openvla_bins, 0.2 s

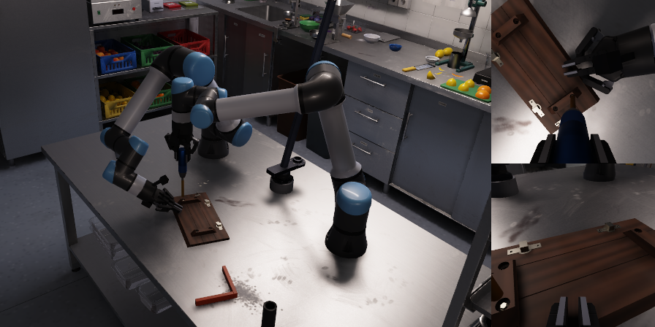R -267 168 1890, 82 51 26, -3 50 -87, 10. L -236 -30 1848, -6 87 49, -96 -19 21, 32. Camera 1892, 5 -87 -50

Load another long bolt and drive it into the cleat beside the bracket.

128 128 128 128 128 128 30 128 128 128 128 128 128 67
